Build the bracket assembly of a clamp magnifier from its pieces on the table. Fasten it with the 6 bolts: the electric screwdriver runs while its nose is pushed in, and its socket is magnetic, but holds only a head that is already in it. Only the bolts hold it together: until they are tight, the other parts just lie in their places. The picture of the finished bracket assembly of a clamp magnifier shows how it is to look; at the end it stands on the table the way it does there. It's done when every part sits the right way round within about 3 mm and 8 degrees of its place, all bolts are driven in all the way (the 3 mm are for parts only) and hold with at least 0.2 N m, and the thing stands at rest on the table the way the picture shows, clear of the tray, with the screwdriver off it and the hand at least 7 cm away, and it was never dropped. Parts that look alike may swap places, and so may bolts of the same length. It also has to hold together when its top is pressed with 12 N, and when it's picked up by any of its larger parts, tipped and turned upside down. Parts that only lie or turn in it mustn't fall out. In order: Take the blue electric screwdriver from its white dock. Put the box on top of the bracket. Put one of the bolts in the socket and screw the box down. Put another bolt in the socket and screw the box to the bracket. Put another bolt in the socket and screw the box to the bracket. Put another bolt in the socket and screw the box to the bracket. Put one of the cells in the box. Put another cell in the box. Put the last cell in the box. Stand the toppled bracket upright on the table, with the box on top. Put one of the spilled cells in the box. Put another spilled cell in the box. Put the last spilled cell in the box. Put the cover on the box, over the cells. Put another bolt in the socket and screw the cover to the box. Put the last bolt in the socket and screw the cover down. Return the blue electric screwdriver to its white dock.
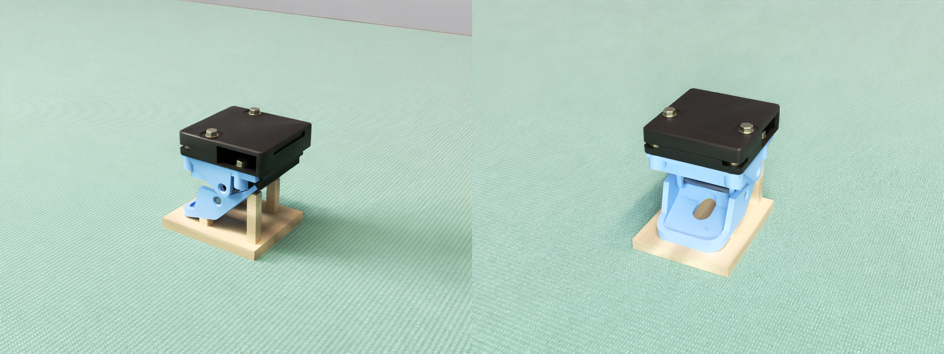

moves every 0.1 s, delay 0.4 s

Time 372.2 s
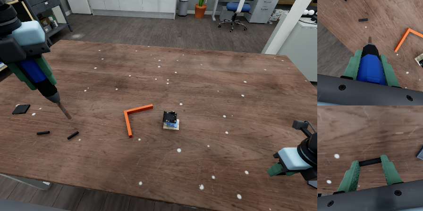C548 R595615290500600500600500503042e640546229 L427556320500600500588500547033e369528276 E508548

R536487527500504500500
R537486527501504500500
R536487526501504503500 L501498500
R533488524501503508500
R526490520501503510500
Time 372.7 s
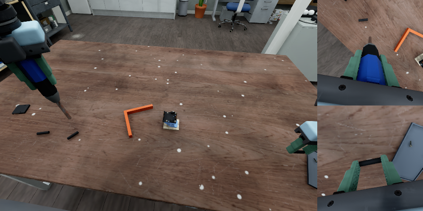C548 R616607306500600499600500494042e639543234 L427556319500600500588500547033e369527276 E508548

R517494514502502509500 L500499500
R509497508501501505500
hold
hold
hold
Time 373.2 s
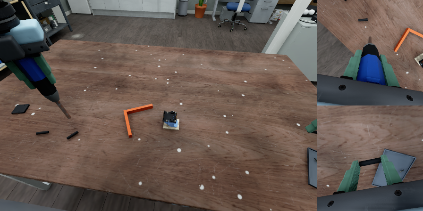C548 R631601317488599501599512488042e637543241 L427556320500600500588500547033e369527276 E508548

hold
hold
B500502500
B500506500
B500509500
B500511500
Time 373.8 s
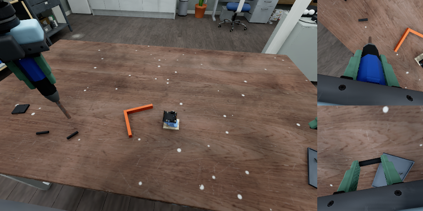C548 R632601319485599501598515488042e636543241 L427556320500600500588500547033e369527276 E508548

B500513500
B500516500
B500519500
B500521500
B500523500
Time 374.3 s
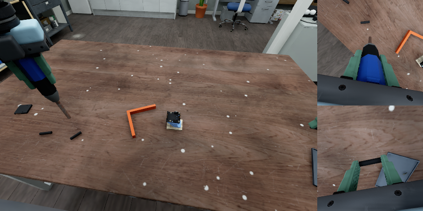C548 R632601319485599501598515488042e636543241 L427556320500600500588500547033e369527276 E508548

B500525500
B500527500
B500530500
B500532500
B500533499
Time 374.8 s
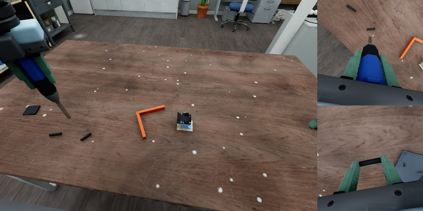C548 R632601319485599501598515488042e636543241 L427556320500600500588500547033e369527276 E508548

B500534499
B500535500
B500536500
B500538500
B500539500
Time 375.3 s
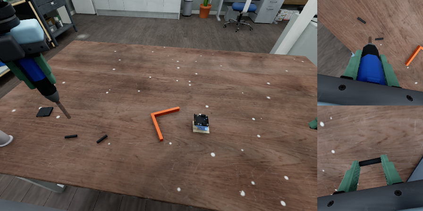C548 R632601319485599501598515488042e636543241 L427556320500600500588500547033e369527276 E508548

B500539500
B500539500
B501539500
B501540500
B500540500
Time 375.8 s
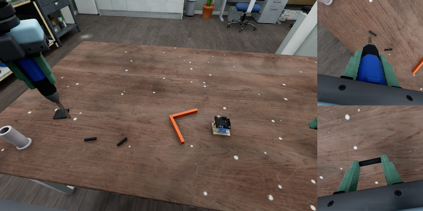C548 R632601319485599501598515488042e636543241 L427556320500600500588500547033e369527276 E508548

B500539500
R500499499501500500500 B500538500
R501500500 B500538499
B500536499
B500535500
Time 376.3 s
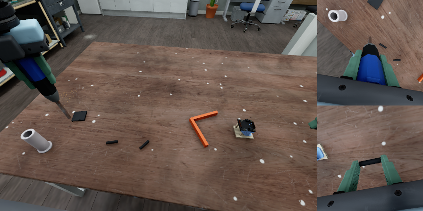C548 R632601319485599501598515488042e637543241 L427556320500600500588500547033e369527276 E508548

B500534500
B500533500
B500531500
B500529500
B500527500
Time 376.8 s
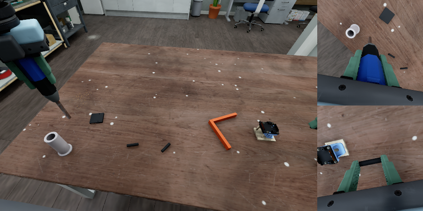C548 R632601319485599502598515488042e637543241 L427556320500600500588500547033e369527276 E508548

B500525500
B500523500
B500521500
B500519500
B500516500
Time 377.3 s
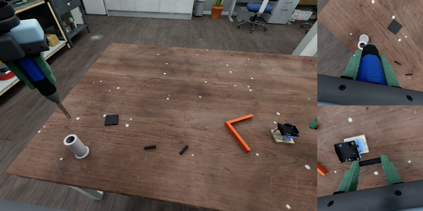C548 R632601319485599502598515488042e637543241 L427556320500600500588500547033e369527276 E508548

B500513500
B500510500
B500507500
B500505500
hold
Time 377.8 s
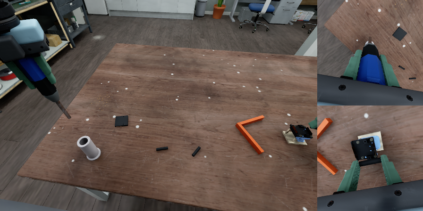C548 R633600319485599502598515488042e637543241 L427556320500600500588500547033e369527276 E508548

hold
hold
hold
hold
hold
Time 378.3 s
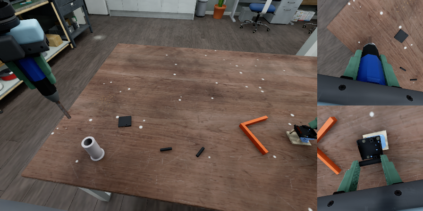C548 R632601319485599502598515488042e637543241 L427556320500600500588500547033e369527276 E508548

hold
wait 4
R499503500
R496510500
R496511501
R498506501
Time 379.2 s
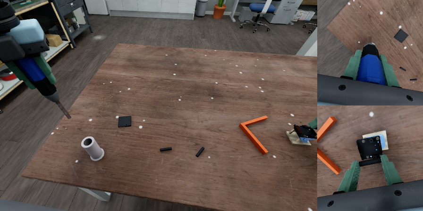C548 R632601319485599502598515488042e637543241 L427556320500600500588500547033e369527276 E508548

R499501500
hold
hold
hold
hold
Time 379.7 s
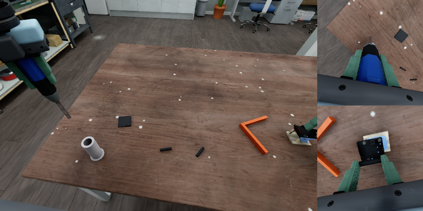C548 R631604319485599502598515488042e636544241 L427556320500600500588500547033e369527276 E508548

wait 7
R501501500
R501503500
R500505500
R500505501
R501505501
R501506500
R501505500
R500503500
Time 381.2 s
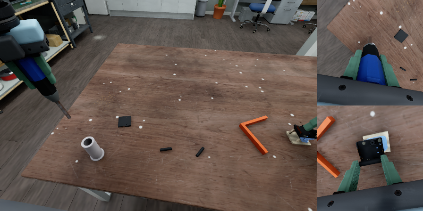C548 R631605319485599502598515488042e636544242 L427556320500600500588500547033e369527276 E508548

R500501500
R500501500
R501501500
R502501500500500499500
R502501500500500497500
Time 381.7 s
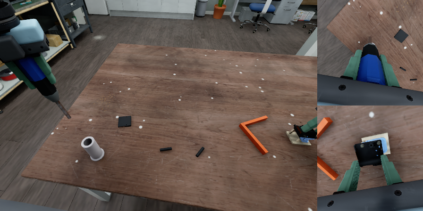C548 R631608319485599502598515488042e636545242 L427556320500600500588500547033e369527276 E508548

R500501500500500495500
R500501500499500494500
R500501500499500494500
R500501500499500494500
R500502499499500495500
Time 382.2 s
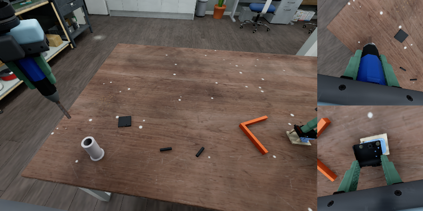C548 R632608319489599502599511488042e636545242 L427556320500600500588500547033e369527276 E508548

R500502499499500496500
hold
R500501500500500499500
hold
hold
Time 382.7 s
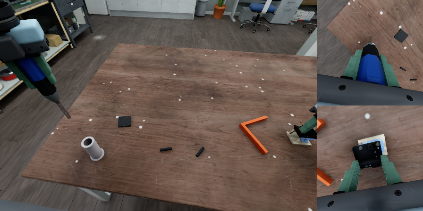C548 R632609319499600500599502488042e636545243 L427556320500600500588500547033e369527276 E508548

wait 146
R500501500500500500515
R500501500500500500506
hold
hold
hold
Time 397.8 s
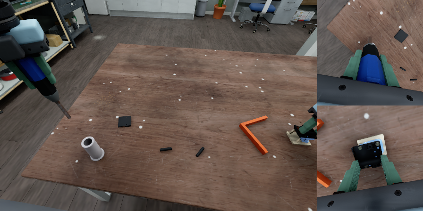C548 R632609319500600500599500488042e636545243 L427556320500600500588500547033e369527276 E508548

hold
R501499500
R501494500
R495489499500499500512
R481486498500495500500
R467487496500491500500
R455493494500488500500
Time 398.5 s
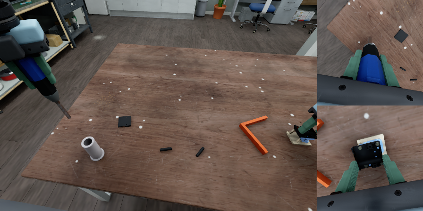C548 R632608319500600500599500488048e636544243 L427556320500600500588500547033e369527276 E508548

R449498493500486500500e498497505
R447500493500485500500
R447500493500485500500
R446501494500485501500
R447501494499485501500
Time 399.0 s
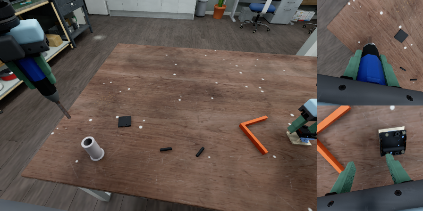C548 R613603317500600500600500506060e635543243 L427556320500600500588500547033e369527276 E508548

R448500494499485500500e488498521
R449500493500485500500
R448501493500485501500
R448503492500486501500
R448502492500486500500e479500528
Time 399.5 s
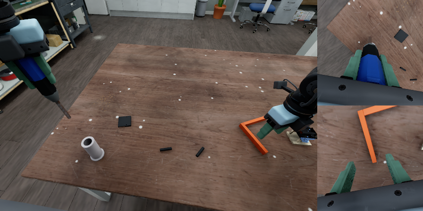C548 R584604313500600500594500534060e631543252 L427556320500600500588500547033e369527276 E508548

R449504492500485500500
R450510492500485500500
R452517493500487501500
R458524493500489501500
R468524494500491500500
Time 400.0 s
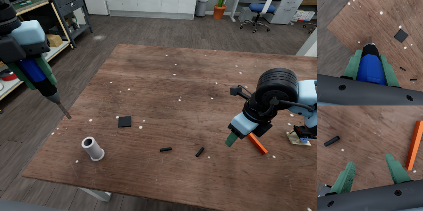C548 R556605309500600500581500559060e620544267 L427556320500600500588500547033e369527276 E508548

R482519497500494500500
R493512499
R499506499
hold
hold
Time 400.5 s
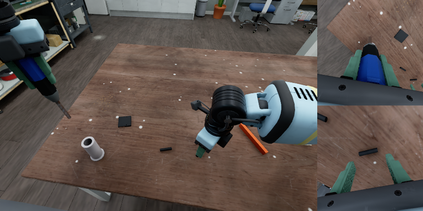C548 R536616306500600500568500574060e607551277 L427556320500600500588500547033e369527276 E508548

hold
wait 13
R500502501e499497501
R500505502
R500508502
R501511502
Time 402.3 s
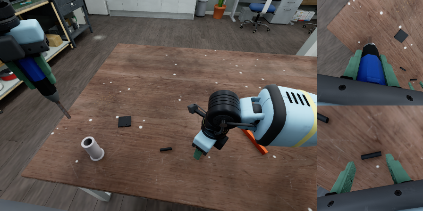C548 R536617306500600500568500573060e607552277 L427556320500600500588500547033e369527276 E508548

R501510501
R500507500
hold
hold
R500500500500500500460
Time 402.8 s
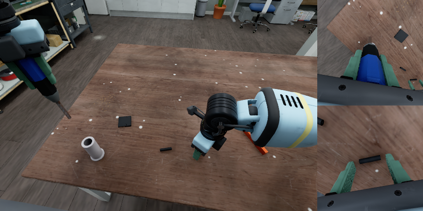C548 R536622307500600500568500573060e606553277 L427556320500600500588500547033e369527276 E508548

R500500500500500500460
R500500500500500500460
R500500500500500500460
R500500500500500500490
R500500500500500500490
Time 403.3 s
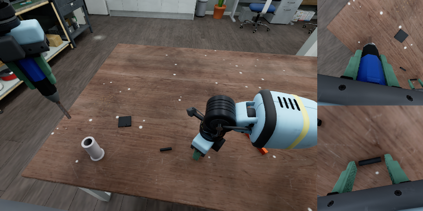C548 R536623307500600500568500573042e606553277 L427556320500600500588500547033e369527276 E508548

R500500500500500500490
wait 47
R500499500
R500495499
R500490499
R506481501500502500500
R513472502500504500500
R524466505500506500500
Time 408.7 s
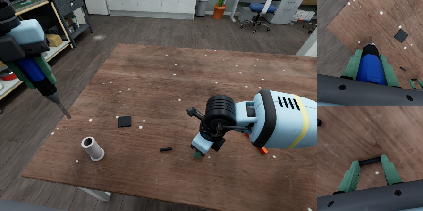C548 R536622307500600500568500573042e606553277 L427556320500600500588500547033e369527276 E508548

R534466507499509500500
R541470507499512500500
R545478507500513499500e525485477
R548488508500513499500
R550497508500514500500
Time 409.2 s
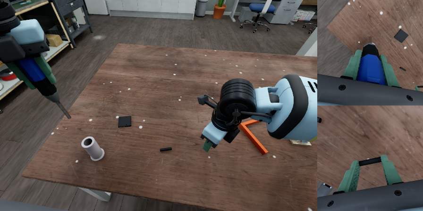C548 R546607309500600500575500567042e614546272 L427556320500600500588500547033e369527276 E508548

R552500508500514500500
R553500508500514500500
R551498508500514500500
R551499508500514499500e512496480
R552500508500514499500
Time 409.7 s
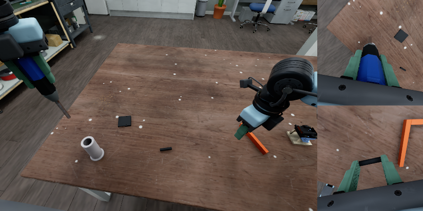C548 R572600313500600500589500545042e627541258 L427555319500600500588500547033e369527276 E508548

R553501508500515500500
R553502507500515500500
R552500507500514501500
R550498508500514504500
R548497508500514507500
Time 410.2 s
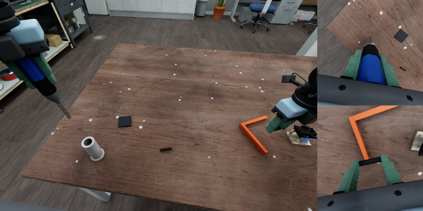C548 R601600318500600499598500520042e633542248 L427556320500600500588500547033e369527276 E508548

R542500508501512509500
R533506508501510509500
R519510505501506505500
R507512502
R500507500
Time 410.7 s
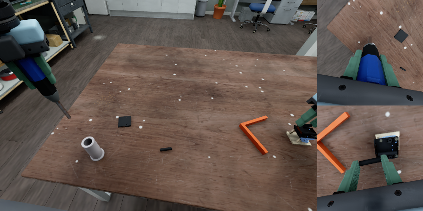C548 R627600322489599500599511494042e635543245 L427556320500600500588500547033e369527276 E508548

R499503499500500500500
R500500500
hold
hold
hold
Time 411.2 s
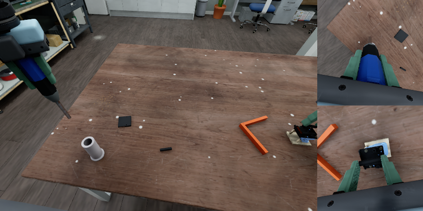C548 R632604323485599502598515489042e634545246 L427556320500600500588500547033e369527276 E508548

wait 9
R500502500
R500504500
R499505500500499500500
R499505500
R500505499500499500500e500498501
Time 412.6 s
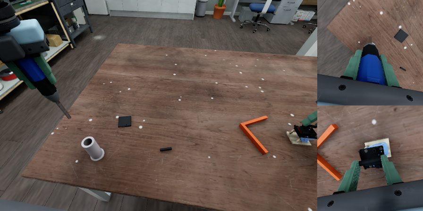C548 R632604324485599502598515489042e634545246 L427556320500600500588500547033e369527276 E508548

R501504499
R501503500
R500503500
R500503500
hold
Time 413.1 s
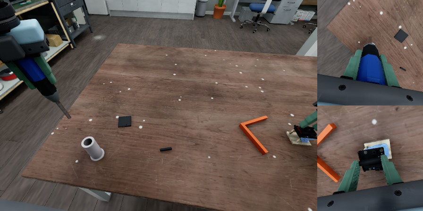C548 R632607323485599502598515490042e634545246 L427556320500600500588500547033e369527276 E508548

R501501499500500499500
hold
R502501500499500497500
R501501500499500495500
R499501500500500494500
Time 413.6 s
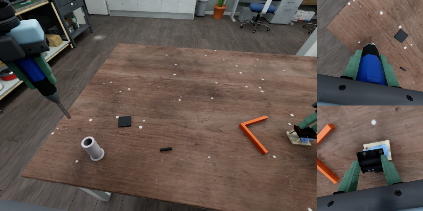C548 R632608323485599502598515490042e634545246 L427556320500600500588500547033e369527276 E508548

R500501500500500494500
R500501500499500494500
R499501500499500495500
R500501500500500496500
R500501500500500498500
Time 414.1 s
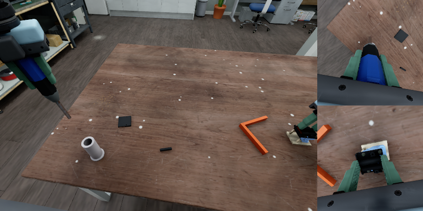C548 R632609323494600501599506490042e634545246 L427556320500600500588500547033e369527276 E508548

R500501500500500499500
hold
hold
hold
hold
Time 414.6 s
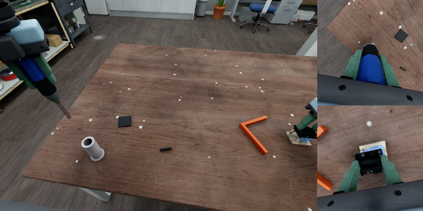C548 R632609324500600500599500490042e634545247 L427556320500600500588500547033e369527276 E508548

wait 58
R500501500500500500514
R500501500500500500506
hold
hold
hold
hold
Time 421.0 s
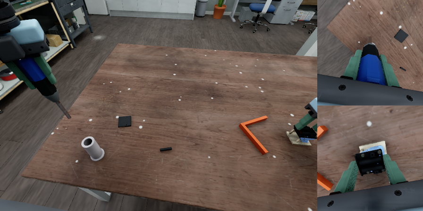C548 R632609324500600500599500490050e634545247 L427556320500600500588500547033e369527276 E508548

R501500500
R500495500
R497489499500500500512
R486485499500499500500
R473486498500498500500
R461493497500498500500
R453498496500497500500
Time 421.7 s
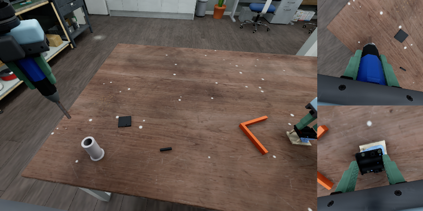C548 R632607323500600500599500490056e634544247 L427556320500600500588500547033e369527276 E508548

R449501494499497500500e497498507
R448501493499497500500
R448500493500497500500
R448499493500497501500
R450501492500497501500
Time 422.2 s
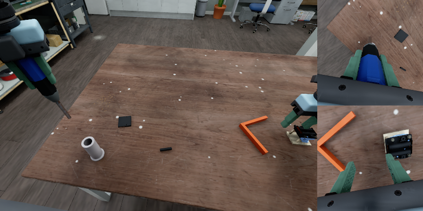C548 R610603321500600500600500495060e633542248 L427555319500600500588500547033e369527276 E508548

R449500493500497500500
R449500494500497500500e484498522
R449500495500497501500
R447499494500497501500
R447500492499497500500
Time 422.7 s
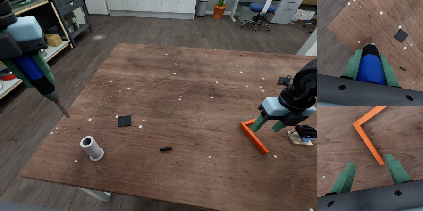C548 R582602317501600500600499500060e628542256 L427554319500600500588500547033e369527276 E508548

R448499494500497500500e475499527
R449501495500497500500
R449501495500497500500
R447502495500497501500
R448505495500497501500
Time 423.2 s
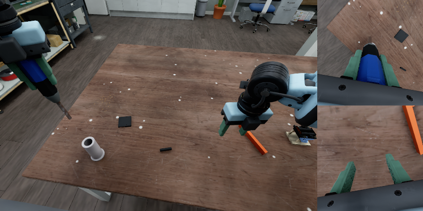C548 R553604314500600500600500506060e616543270 L427556320500600500588500547033e369527276 E508548

R450508495500497500500e461503522
R451513495500497500500
R453517494500497500500
R457520494
R464519497501498501500
